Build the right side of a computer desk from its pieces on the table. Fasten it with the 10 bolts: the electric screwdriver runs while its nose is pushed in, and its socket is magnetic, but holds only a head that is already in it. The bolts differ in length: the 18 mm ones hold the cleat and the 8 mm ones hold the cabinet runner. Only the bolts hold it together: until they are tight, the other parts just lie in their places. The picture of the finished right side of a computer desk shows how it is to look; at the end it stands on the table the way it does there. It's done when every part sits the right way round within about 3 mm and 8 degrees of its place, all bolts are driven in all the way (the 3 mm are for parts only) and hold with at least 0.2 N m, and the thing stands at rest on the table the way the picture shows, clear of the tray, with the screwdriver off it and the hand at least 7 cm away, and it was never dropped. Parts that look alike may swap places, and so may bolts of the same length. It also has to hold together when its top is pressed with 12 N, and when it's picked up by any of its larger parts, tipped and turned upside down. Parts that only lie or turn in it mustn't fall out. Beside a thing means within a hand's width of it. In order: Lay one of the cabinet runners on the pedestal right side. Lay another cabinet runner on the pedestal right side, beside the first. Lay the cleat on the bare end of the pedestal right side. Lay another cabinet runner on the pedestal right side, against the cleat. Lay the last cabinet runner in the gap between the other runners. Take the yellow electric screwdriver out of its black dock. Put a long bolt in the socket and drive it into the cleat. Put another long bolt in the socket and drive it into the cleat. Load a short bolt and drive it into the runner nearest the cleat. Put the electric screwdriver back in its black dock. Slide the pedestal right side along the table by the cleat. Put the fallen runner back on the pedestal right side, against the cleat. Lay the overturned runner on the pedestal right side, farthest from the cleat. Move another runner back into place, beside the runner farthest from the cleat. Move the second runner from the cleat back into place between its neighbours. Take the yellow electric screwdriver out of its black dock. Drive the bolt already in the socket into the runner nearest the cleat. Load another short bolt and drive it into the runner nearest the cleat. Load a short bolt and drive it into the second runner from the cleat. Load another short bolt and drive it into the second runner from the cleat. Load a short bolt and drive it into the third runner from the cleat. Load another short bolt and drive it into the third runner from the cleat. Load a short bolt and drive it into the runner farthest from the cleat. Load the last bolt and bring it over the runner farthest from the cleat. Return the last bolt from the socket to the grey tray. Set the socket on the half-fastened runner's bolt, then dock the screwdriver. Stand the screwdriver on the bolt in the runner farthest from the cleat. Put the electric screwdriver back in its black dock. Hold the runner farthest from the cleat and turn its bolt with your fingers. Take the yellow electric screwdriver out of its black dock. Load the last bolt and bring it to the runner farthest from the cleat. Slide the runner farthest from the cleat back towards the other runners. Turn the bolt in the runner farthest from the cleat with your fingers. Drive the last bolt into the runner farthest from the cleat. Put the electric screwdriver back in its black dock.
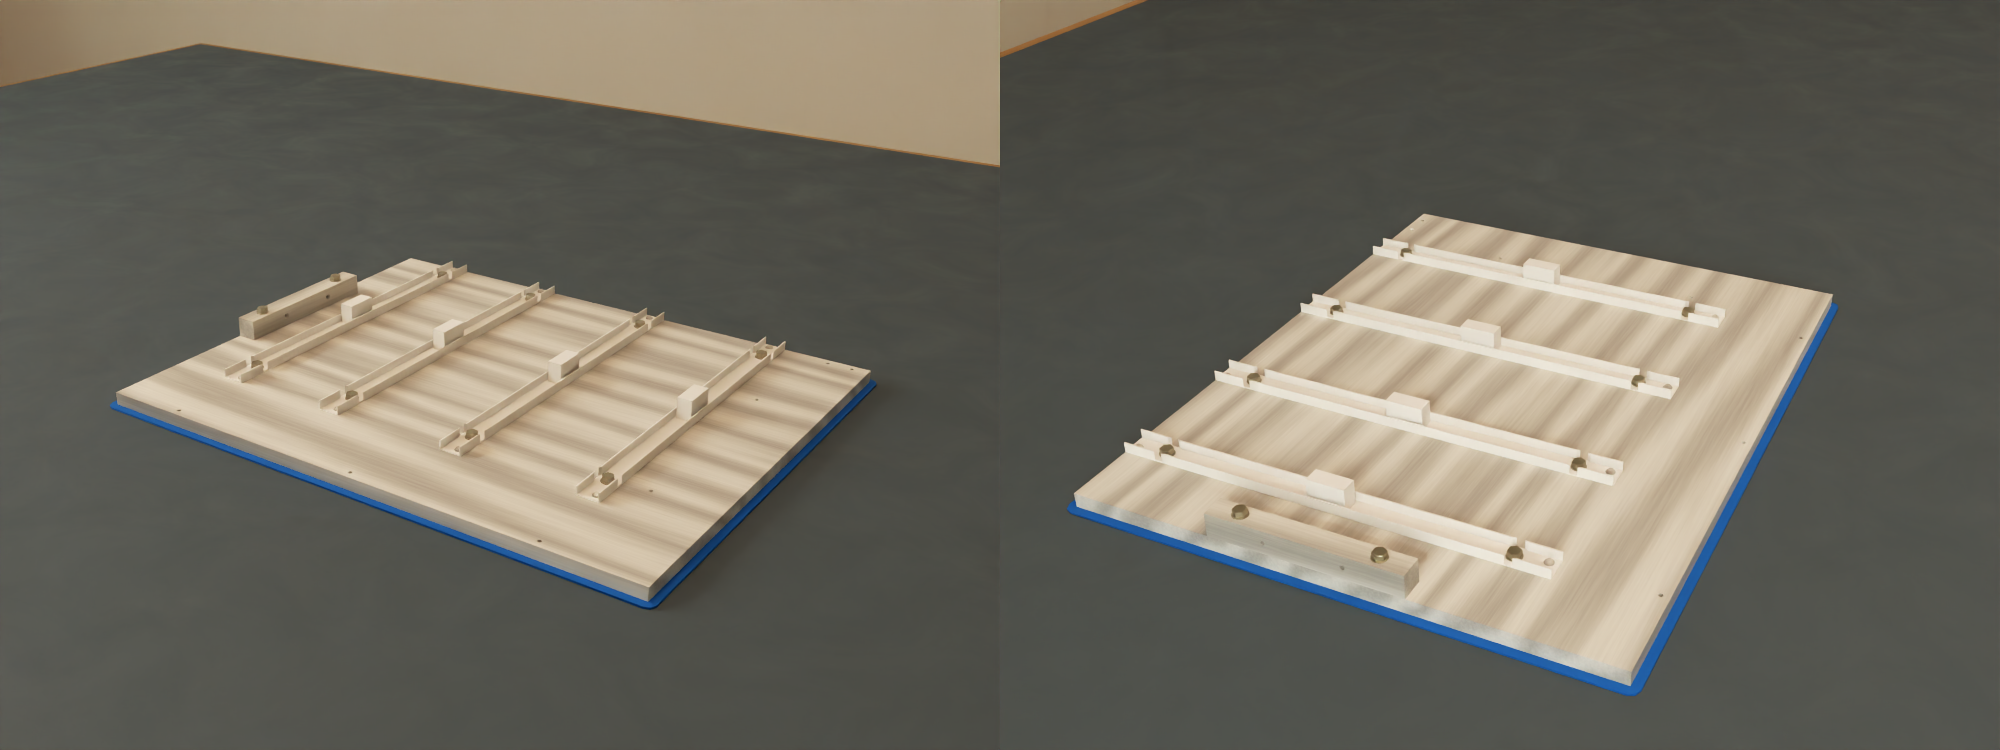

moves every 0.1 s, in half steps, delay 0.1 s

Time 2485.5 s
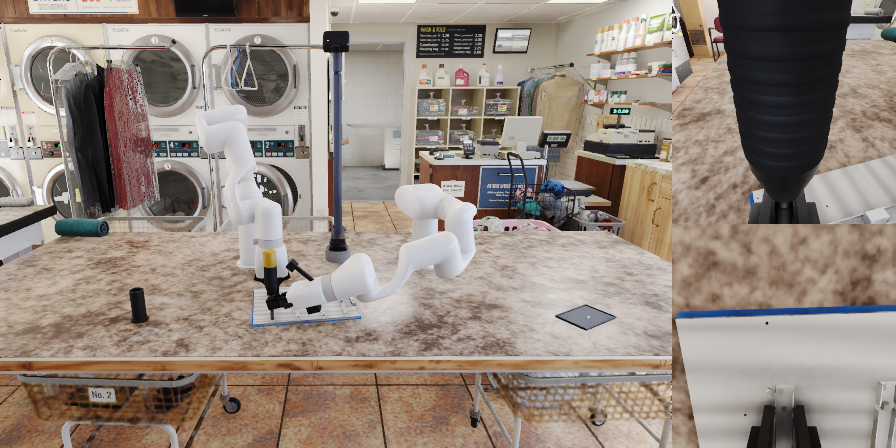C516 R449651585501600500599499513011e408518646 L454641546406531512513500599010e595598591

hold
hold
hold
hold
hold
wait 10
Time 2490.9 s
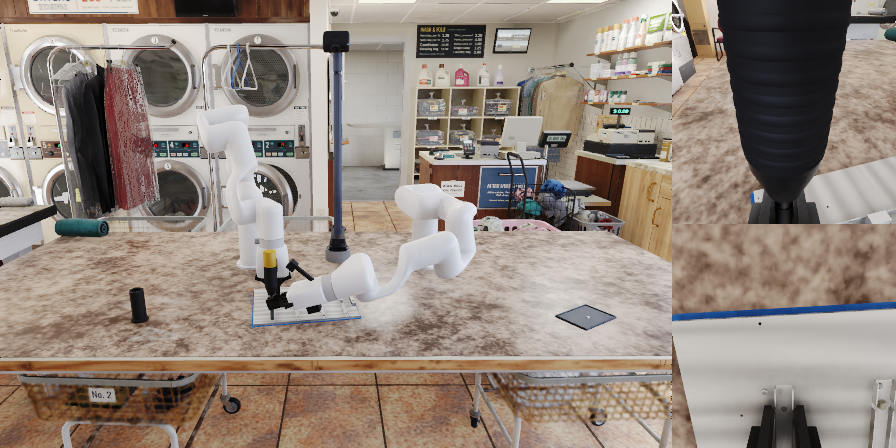C516 R450651585500600500599500510011e409517646 L454641546405531510511500599010e596598591

R500500502
R496500501500496498500
R492500500
R492500500502496500500
L500500500500498500500
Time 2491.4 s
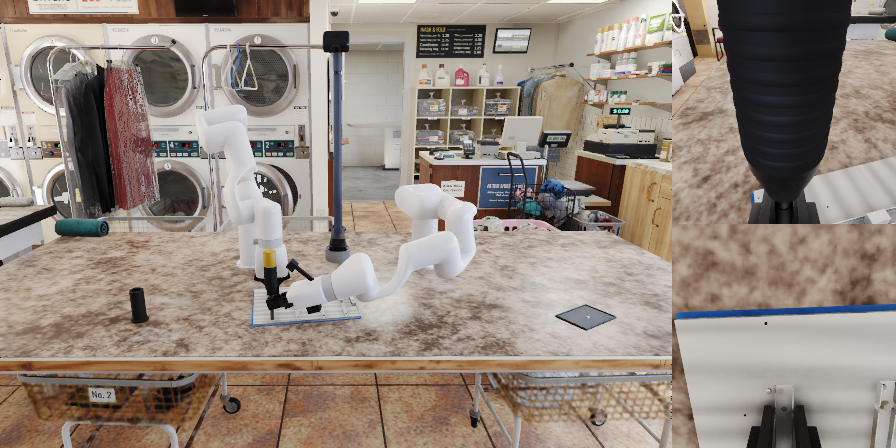C516 R449651585501600500599499512011e408518646 L454641546405531510511500599010e596598591

hold
hold
R496500501 L500500500500498500500
R500500500501502502500
R502500500
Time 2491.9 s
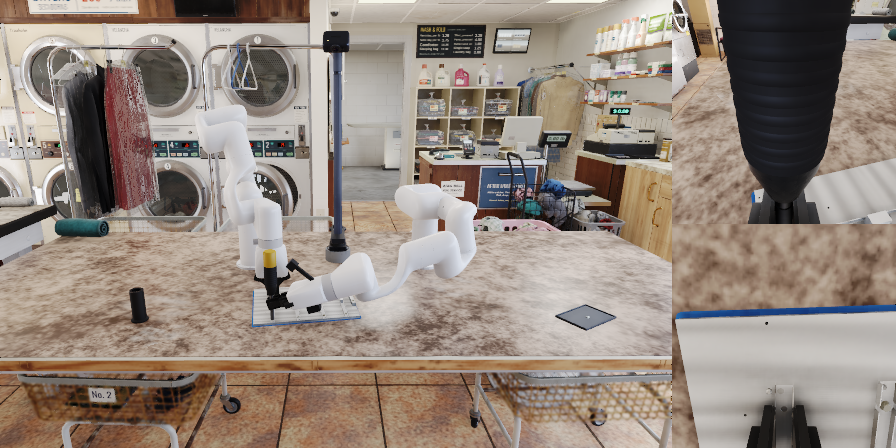C516 R449651585500600500599500512011e408518646 L454641546405531509509500600010e596598591

R506500501500502500500 L500500500500498500500
R508500502
R508500502500502500500
R508500502500502500500
hold
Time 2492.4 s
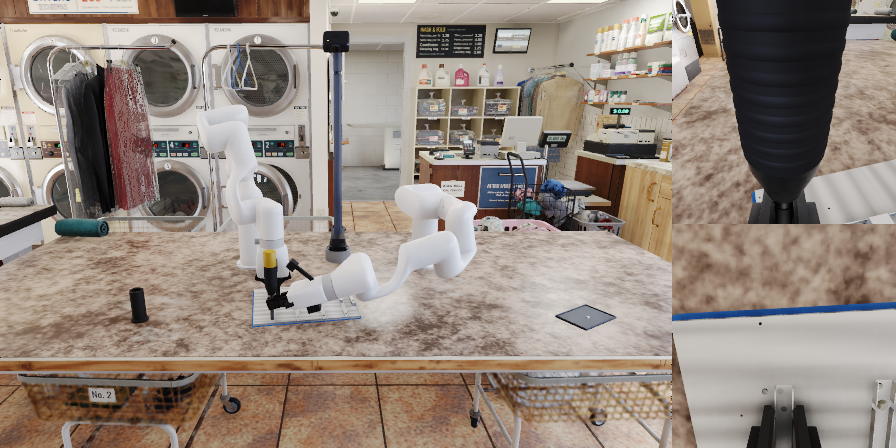C516 R450651585500600500599500510011e409518646 L454641546405531508508500600010e596598591

R501500502500498498500
R498500501
R496500501
R494500500500496500500
R492500500
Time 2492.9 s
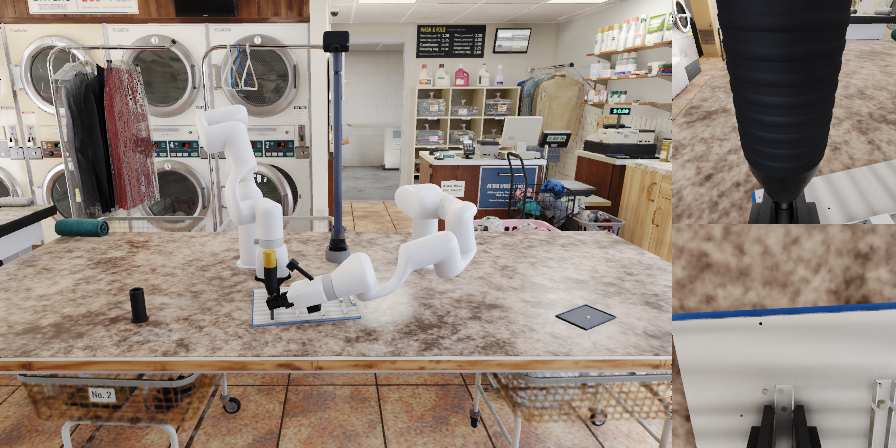C516 R449651585501600500599499511011e408518646 L454641546405531508508500600010e596598591

R492500500 L500500500500498500500
hold
L500500500500498500500
R498500500
R500500500 L500500500500498500500
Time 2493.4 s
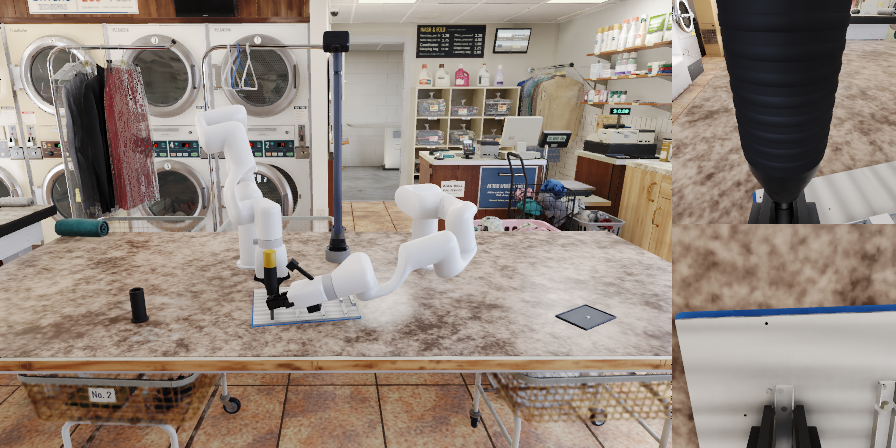C516 R449651585501600500599499512011e407518646 L454641546405531506507500600010e596598591

R502500500500502502500
R506500501
R508500502500502500500 L500500500500498500500
R510500502
hold
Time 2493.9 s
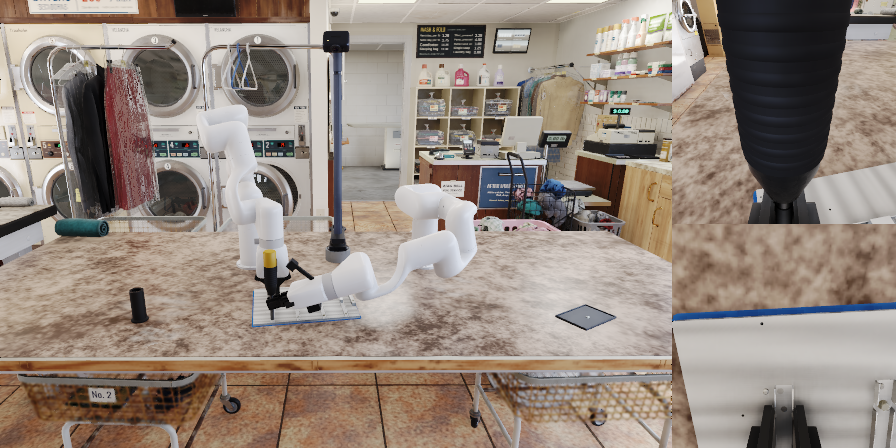C516 R450651585500600500599500510011e409518646 L454641546405531505505500600010e596597591

R506500501500500498500
R502500500
R500500502500498498500
R496500501
R494498500500496500500
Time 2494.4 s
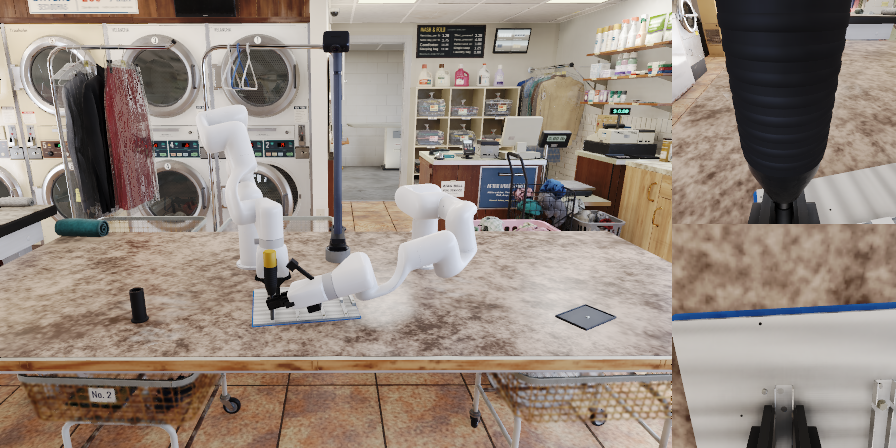C516 R449651585501600500599500511011e408518646 L454641546405531505505500600010e596597591

R492498500
R494500500502498500500
L502500500500498500500
hold
R498500501 L502500500500498500500
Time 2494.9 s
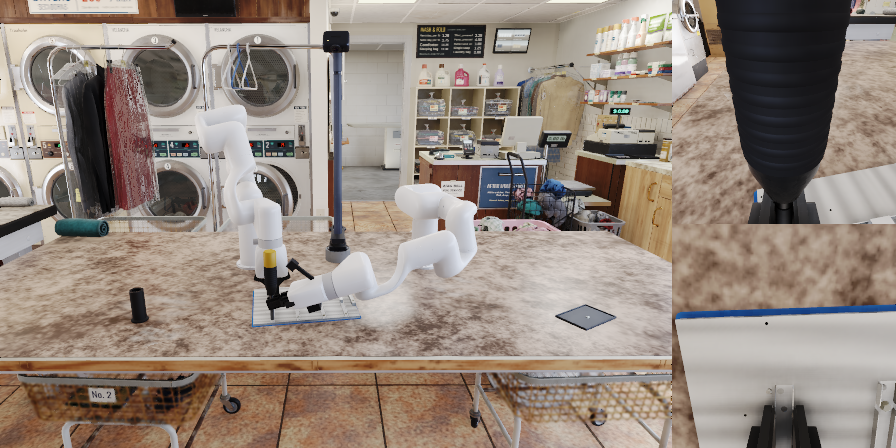C516 R449651585501600500599499512011e407518646 L454641547405531504504500600010e596597591

R500500502501502502500 L500500500500498500500
R502500500
R506500501500502500500 L500500500500498500500
R508500502500502500500
R508500502500502500500
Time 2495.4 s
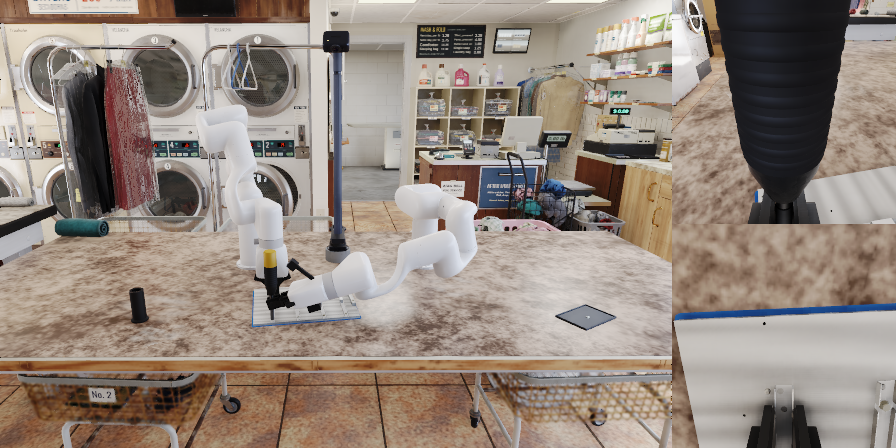C516 R449651585500600500599500511011e408518646 L454641547405530502503500600010e596597591

hold
hold
R501500502
R498500501500498498500
R496500501500496498500
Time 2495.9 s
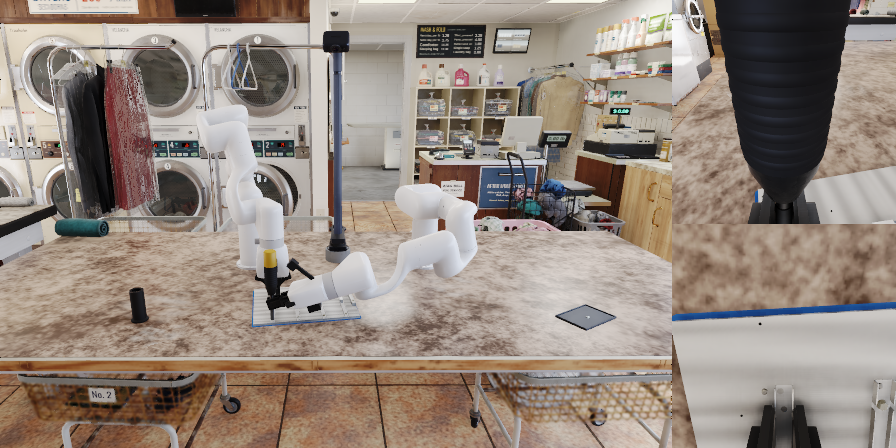C516 R450651585500600500599500510011e409518646 L454641547405530502503500600010e596597591

R492500500
R494500500500498500500
R494500500 L502500500500498500500
hold
hold
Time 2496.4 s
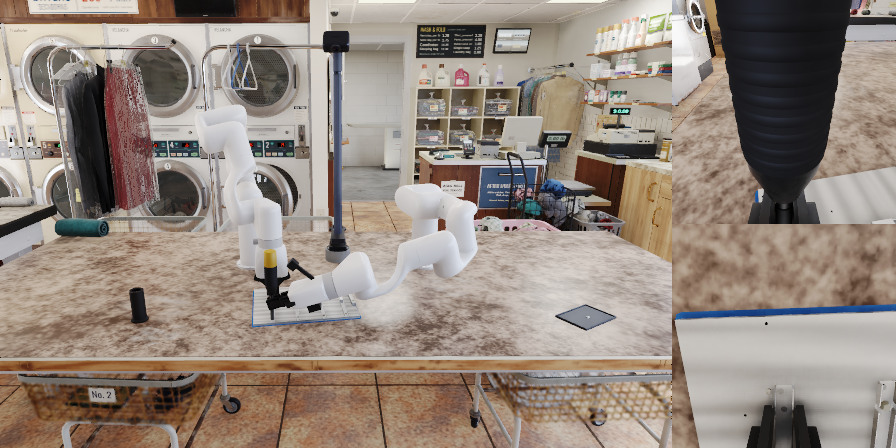C516 R449651585501600500599499512011e407518646 L454641547405530501502501600010e596597591

R496500501 L500500500500498498500
R500500502
R502500500501502502500 L500500500500498500500
R504500501
R506500501500502500500
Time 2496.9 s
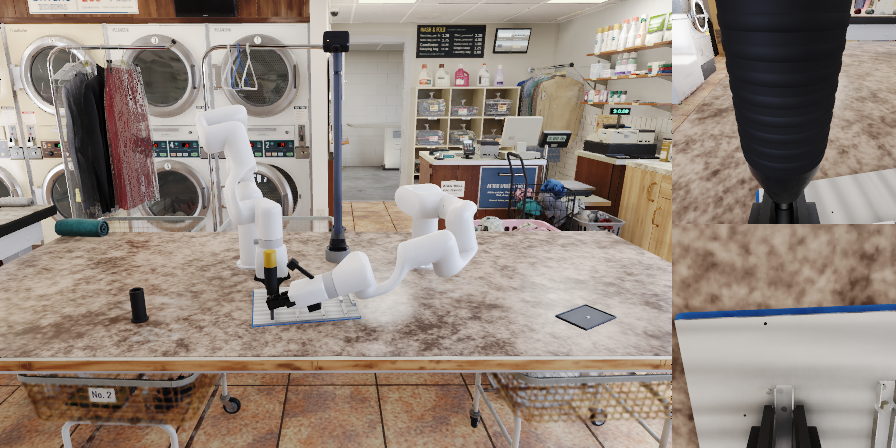C516 R449651585500600500599500512011e408518646 L454641547405530500500500600010e596597591

R508500502
R508500502500502500500 L500500500500498500500
hold
R502500500
R498500501500498498500
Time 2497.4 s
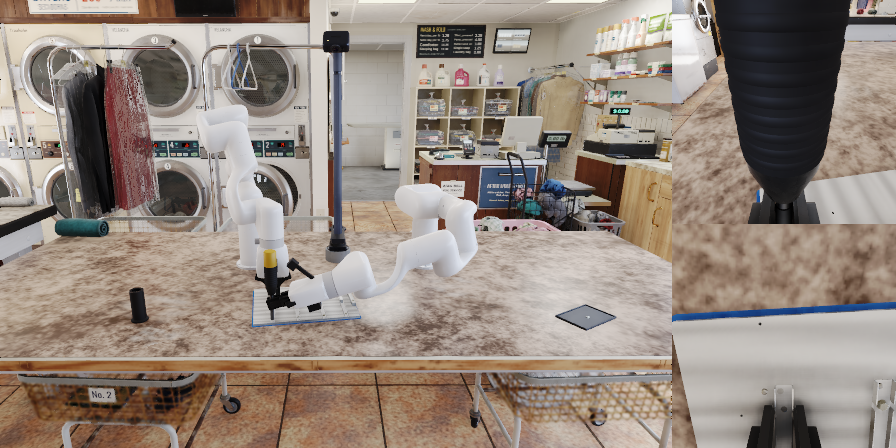C516 R450651585500600500599500510011e409518646 L454641547405530499499500600010e596597591

R496500501500496498500
R492500500
R494500500500498500500
R494500500500498500500
hold
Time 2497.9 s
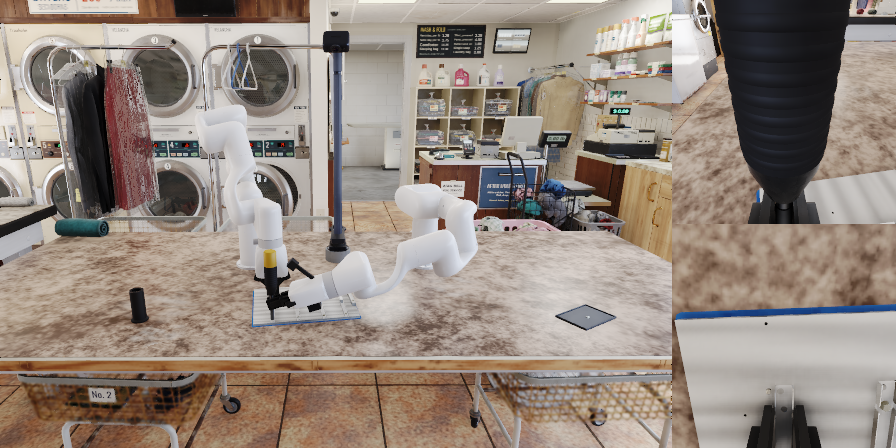C516 R449651585501600500599499512011e407518646 L454641547405530499499500600010e596597591

L500500500500498500500
hold
hold
hold
hold
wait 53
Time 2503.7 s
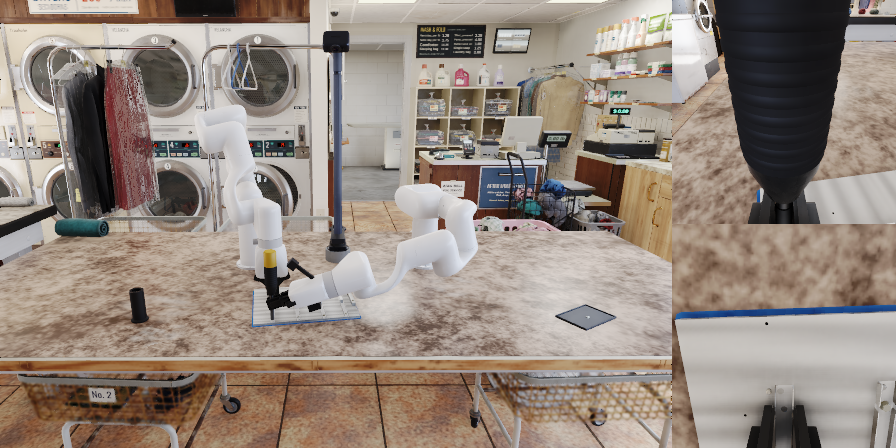C516 R449651585501600500599499513011e407518646 L454641547405531498498500600010e596597591

hold
hold
hold
hold
hold
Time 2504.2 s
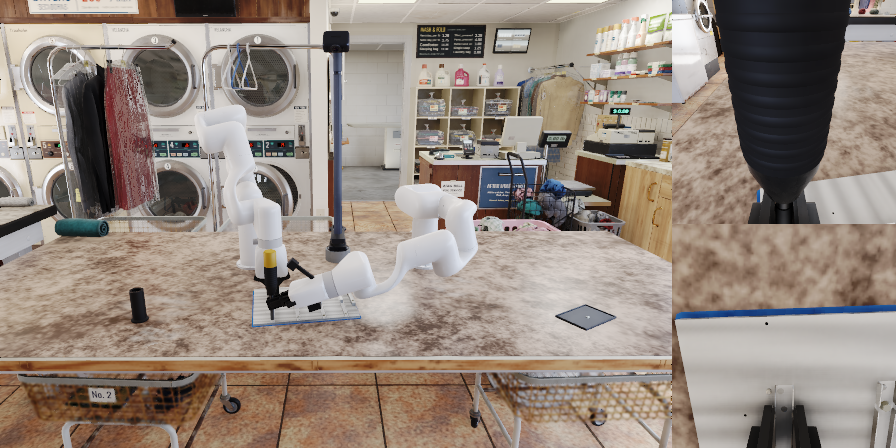C516 R449651585501600500599499513011e407518646 L454641547405531498498500600010e596597591

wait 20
R496500499
R498500500501500502500
hold
hold
R500500500
R500500500500502500500
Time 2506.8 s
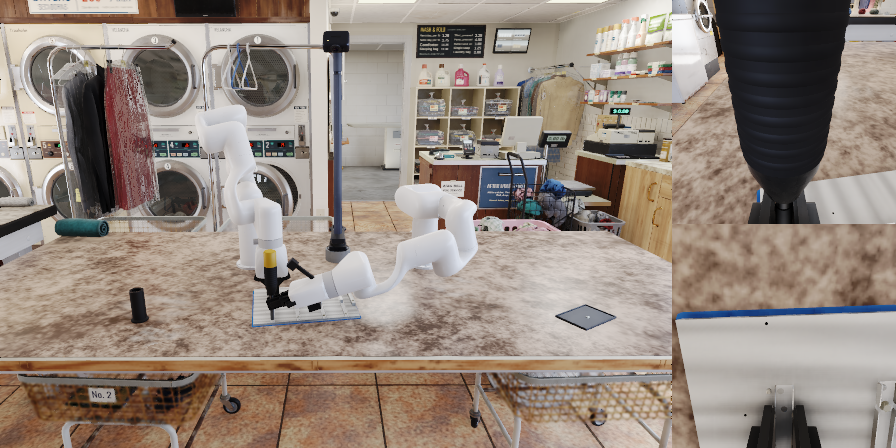C516 R449651585501600500599500512011e407518646 L454641547405531498498500600010e596597591

hold
hold
R500500500500500500500
hold
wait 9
L500500500500496500500
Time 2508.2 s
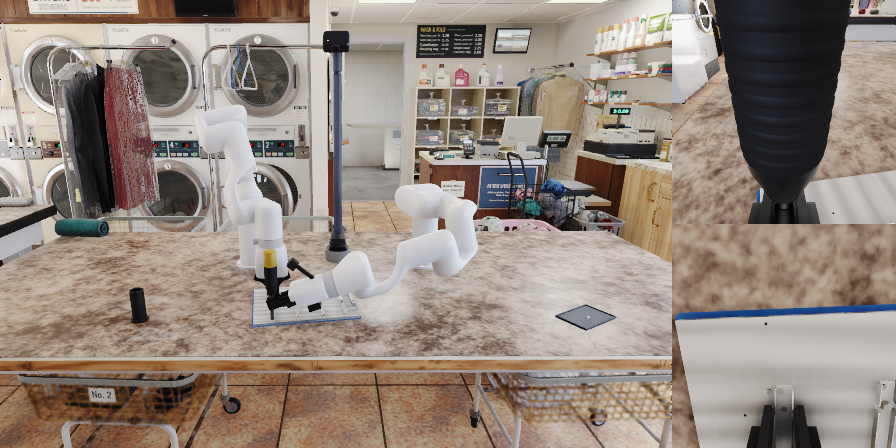C516 R449651585500600500599500512011e408518646 L454641547405531498498500600010e596597591

L500500500500492500500
L500500500500490500500
L500500500500490500500
L500500500500492500500
hold
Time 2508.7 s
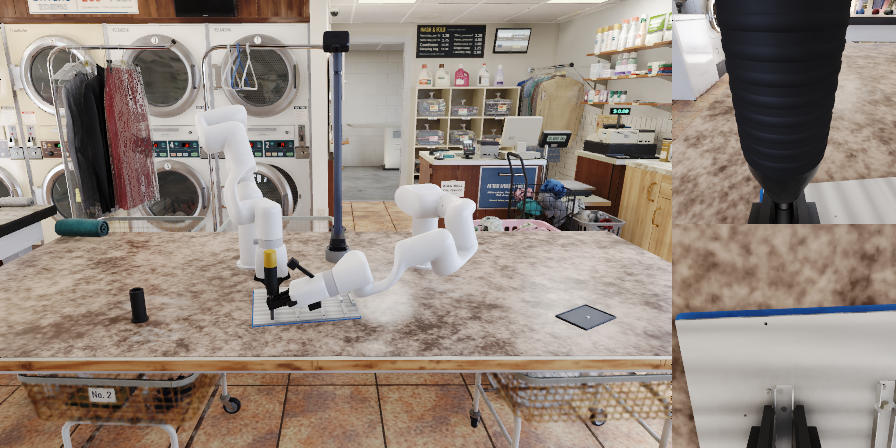C516 R449651585500600500599500512011e408518646 L454641547405530492491500600010e595595590

hold
hold
hold
hold
hold
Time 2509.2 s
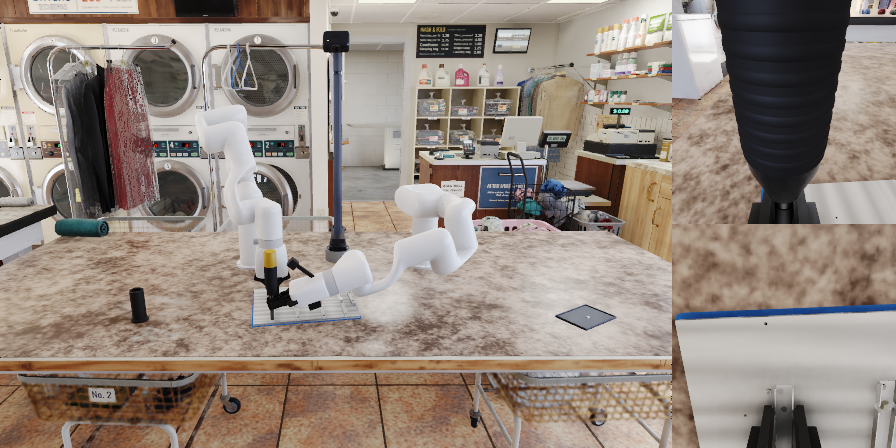C516 R449651585500600500599500512011e408518646 L454641547405530490490500599010e595595590

hold
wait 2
L500500500500498500500
L500500500500492500500
L500500500500488500500
L500500502500488500500
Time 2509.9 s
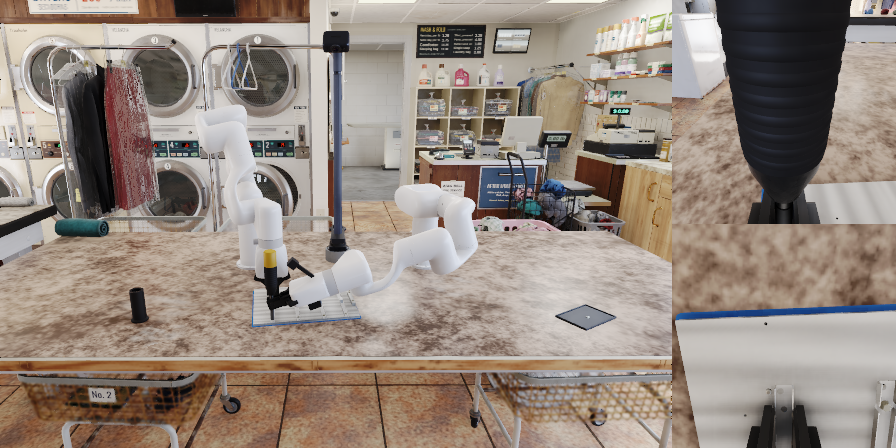C516 R449651585500600500599500512011e408518646 L454641547406530488487500599010e594594590

L500500500500492500500
hold
hold
hold
hold
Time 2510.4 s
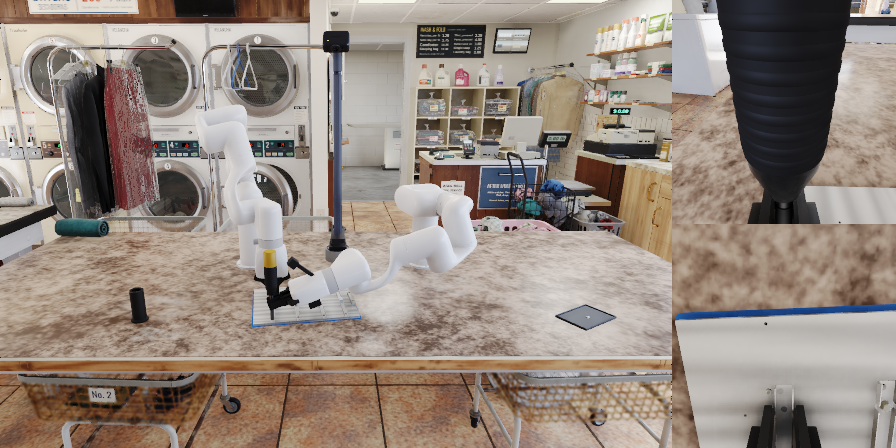C516 R449651585500600500599500512011e408518646 L454641547406531482481500598010e593593590

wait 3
L500500500500496500500
L500500500500492500500
L500500502500490500500
L500500502500488500500
L500500502500492500500
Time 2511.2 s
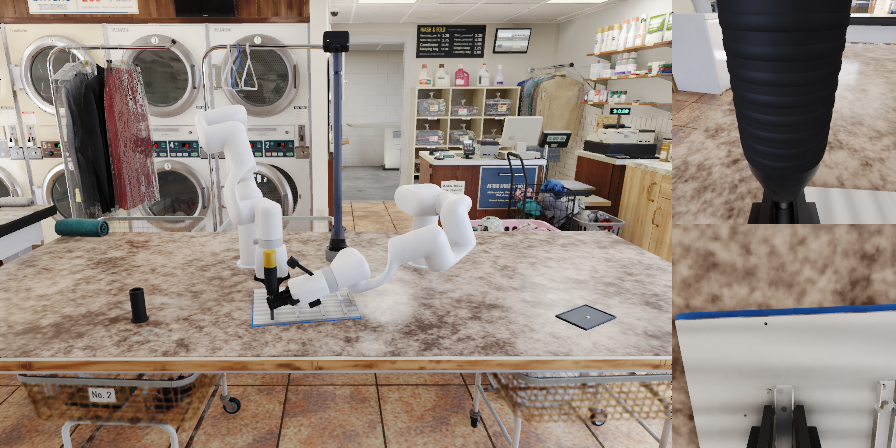C516 R449651585500600500599500512011e408518646 L454641547407531478476500597010e591592590

hold
hold
L500500500
hold
hold
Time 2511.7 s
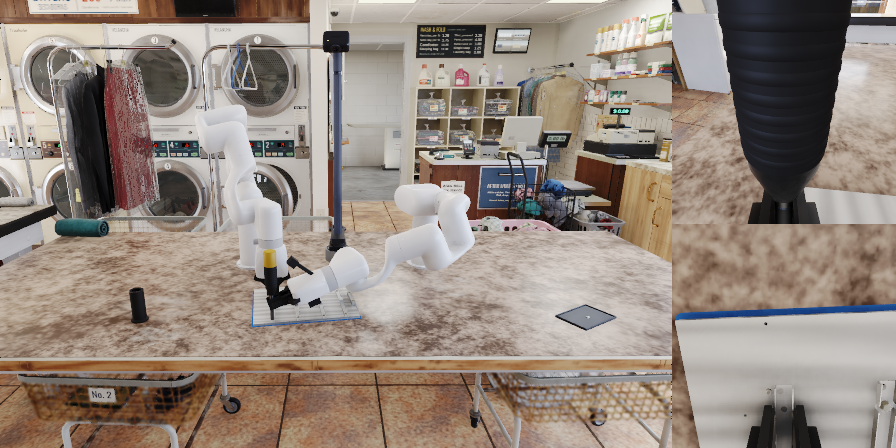C516 R449651585500600500599500512011e408518646 L454641547408531474473500596010e590591589

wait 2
L500500500500498500500
L500500502500494500500
L501500502500490500500
L500500502500488500500
L500500502500490500500
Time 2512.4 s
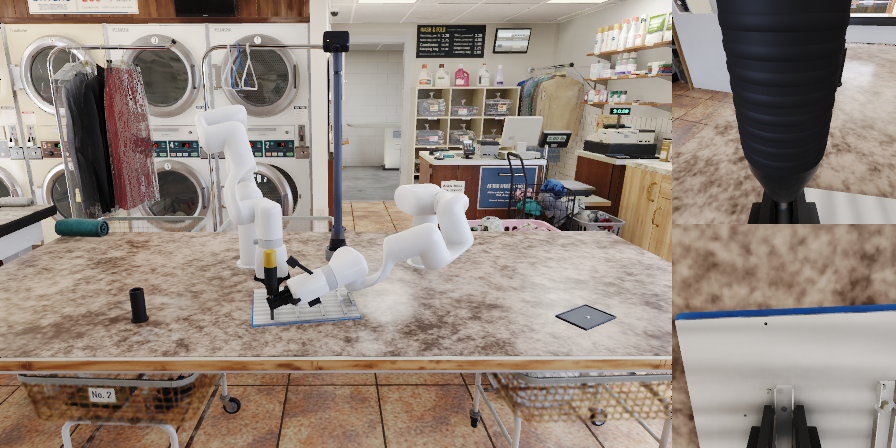C516 R449651585500600500599500512011e408518646 L454641547410530469468500595010e588590589

hold
L500500502500498500500
hold
hold
hold
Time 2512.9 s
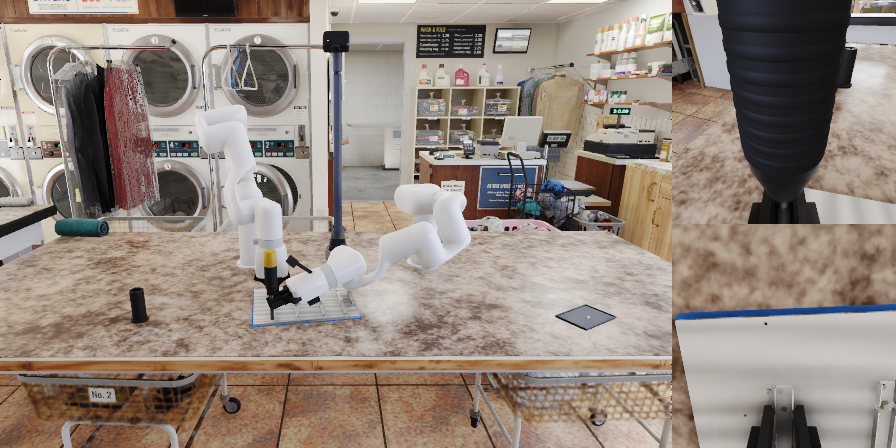C516 R449651585500600500599500512011e408518646 L454641547411530466464501593010e586590589

hold
hold
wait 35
R500500500500500500514
hold
hold
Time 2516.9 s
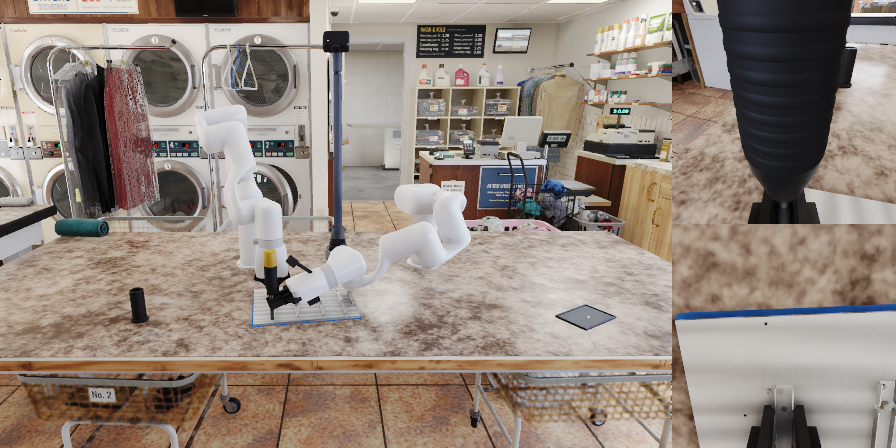C516 R449651585500600500599500512011e408518646 L454641547411530466464501593010e586590589

hold
hold
hold
hold
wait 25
R501492502e502498509
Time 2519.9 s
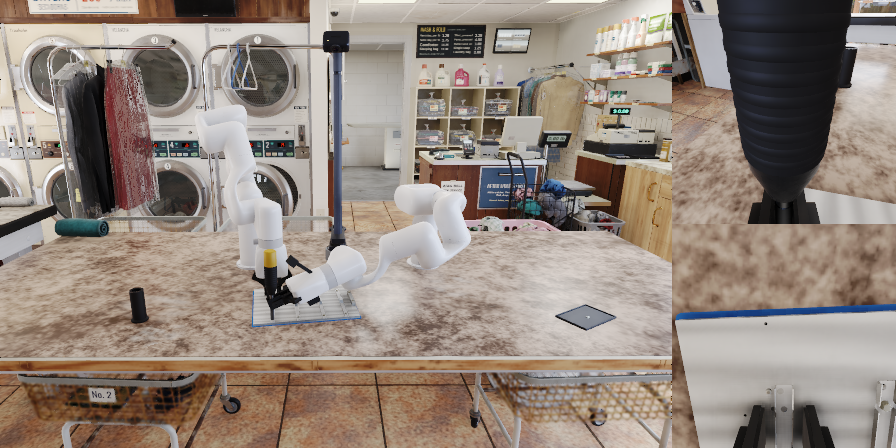C516 R449651585500600500599500512025e408518646 L454641547411530466464501593010e586590589

R501476502
R500454498500502500525
R501428490500506500500
R501410482500510500534
R502402476502518500500
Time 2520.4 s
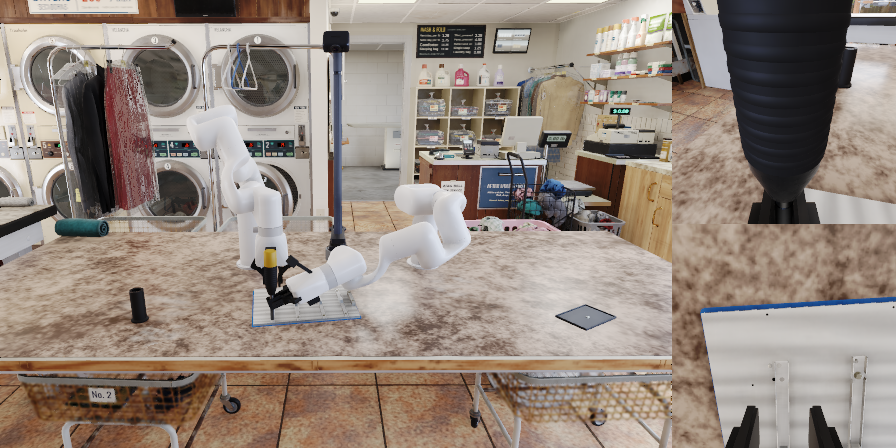C516 R449636583501600499600499508043e394520655 L454641547411530466464501593010e586590589

R502404474502526500500
R505402470502536500500
R503410470502542500500 L500500500
R505424472502542500500
R502438474502544500500
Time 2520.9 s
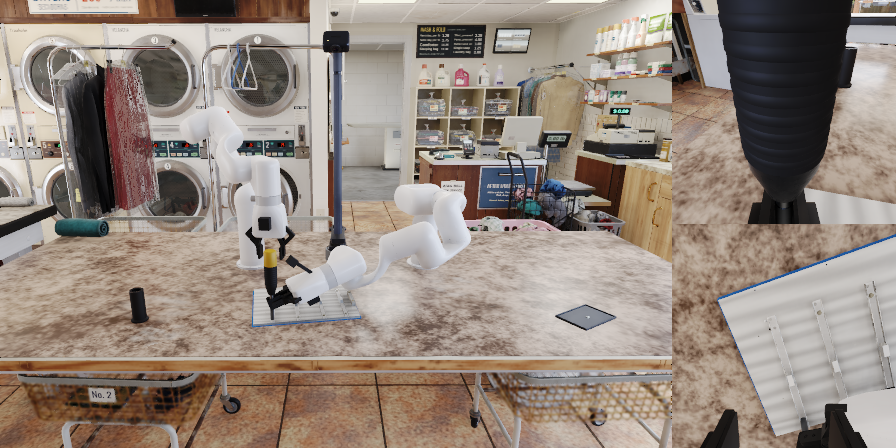C516 R450612576501600499597499475060e390521660 L454641547411531466464501593010e586590589

R503450478502544500500
R503454480502546500500
R503452478502554500500e523492498
R504454476502562500500
R502458474500566500500
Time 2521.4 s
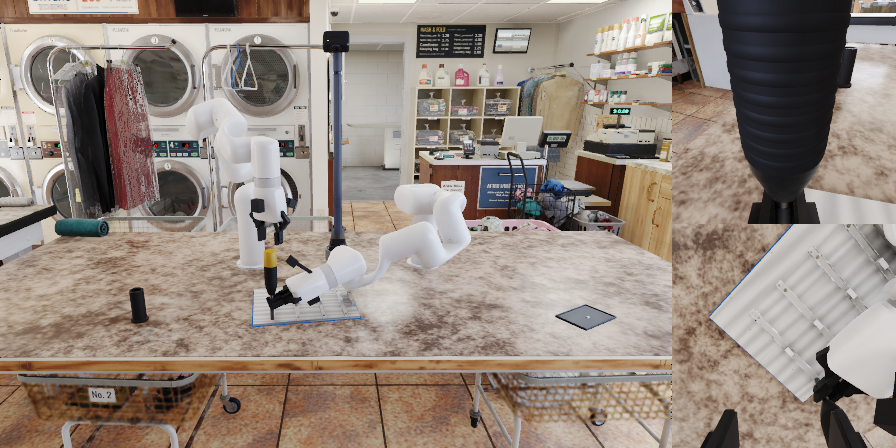C516 R451598570501600500573499432060e397518660 L454641547411531466464501593010e586590589

R502466478500564500500
R501470480500564500500
R503476480500564500500
R503480480500566500500
R502482482502566500500
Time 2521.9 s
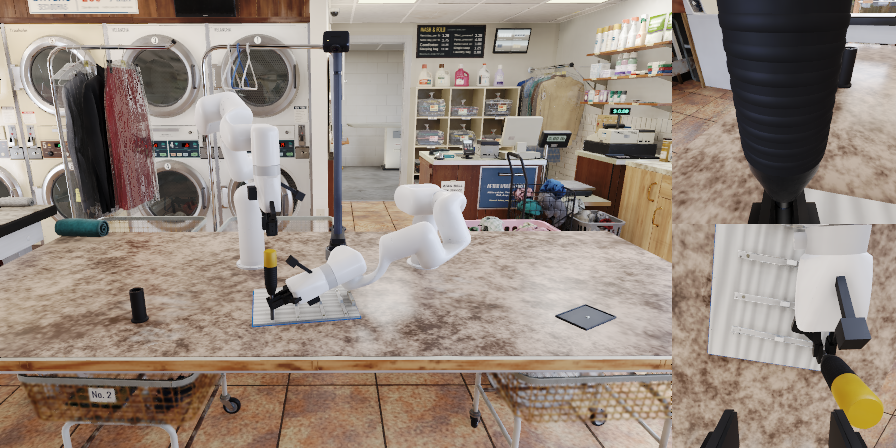C516 R452591565501600499526499403060e403517660 L454641547411531466464501593010e586590589

R502484482500566500500
R502488482500564500500
R500492484500564500500
R503492486500564500500
R500494485500566500500
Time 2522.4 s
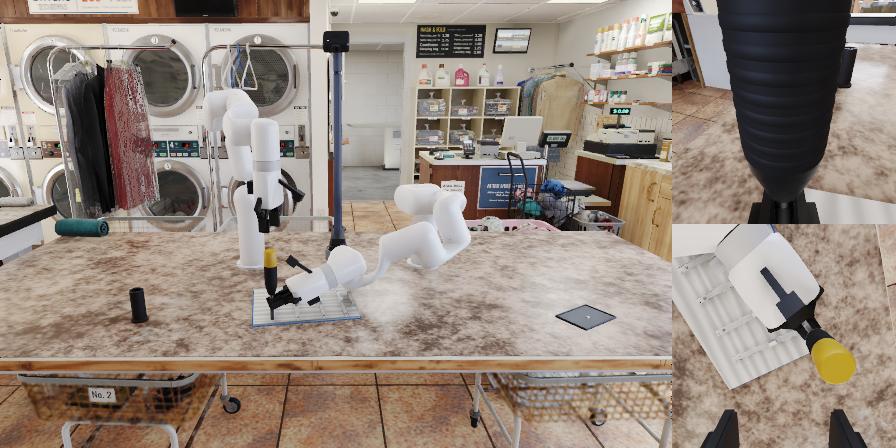C516 R452588560500600500464500407060e410515658 L454641547411531466464501593010e586590589

R501496486500564500500
R501498486500564500500
R502498484500564500500
R500500485500566500500
R503502486500566500500
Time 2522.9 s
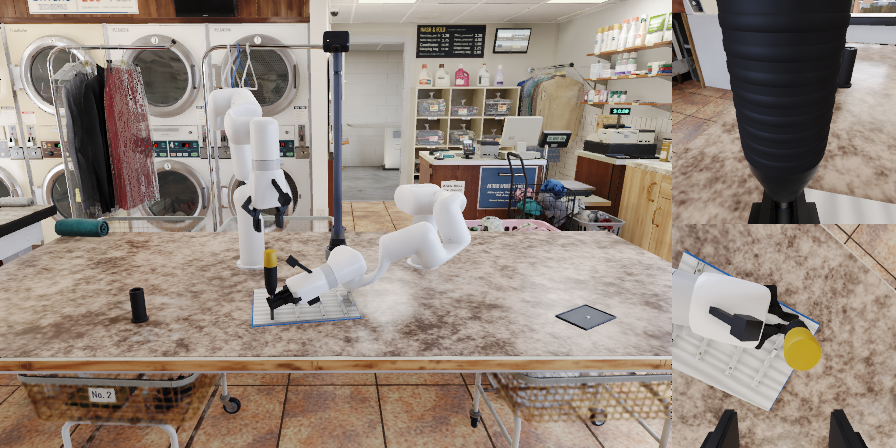C516 R452587556500600500416500445060e416515656 L454641547411531466464501593010e586590589

R501502486500566500500
R501504488500566500500
R501504488500564500500
R501506486500566500500
R503510488500566500500
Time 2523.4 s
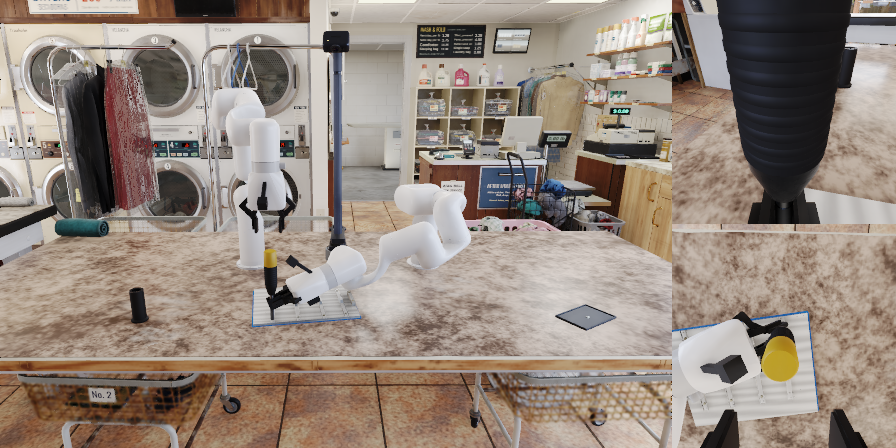C516 R453588552500600500400500504060e420515654 L454641547411531466464501593010e586590589

R503510488500566500500
R501510490500564500500
R501512490500566500500
R501514488500566500500
R501512488498564500500
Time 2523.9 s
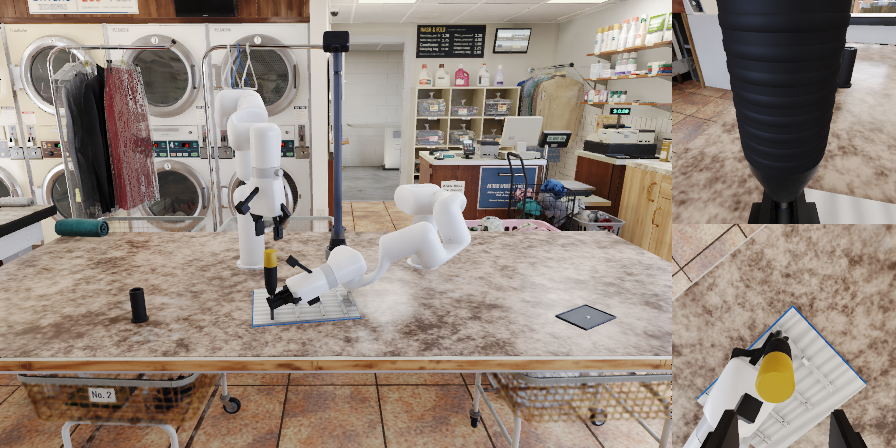C516 R453591549500600501426500567060e424516650 L454641547411530466464501593010e586590589

R502514490500562502500
R502512490500556500500
R502510492500544500500
R498506493500530500500
hold
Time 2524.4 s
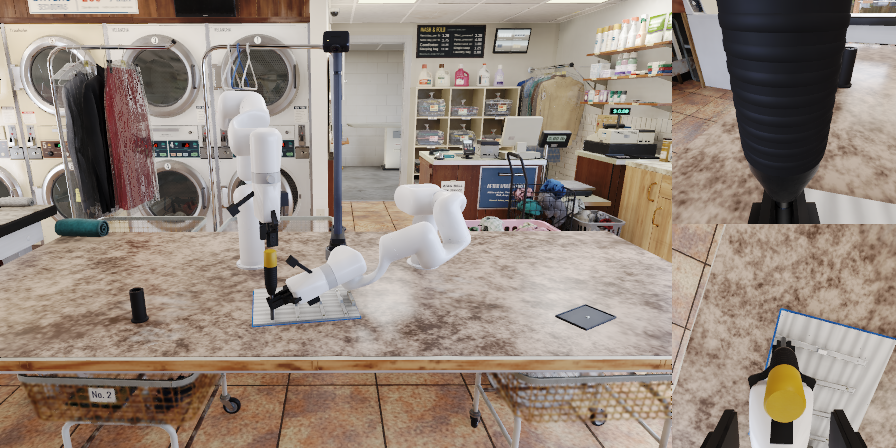C516 R453594546500600500462500592060e426517649 L454641547411531466464501593010e586590589

hold
hold
hold
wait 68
R500510500
R500526502
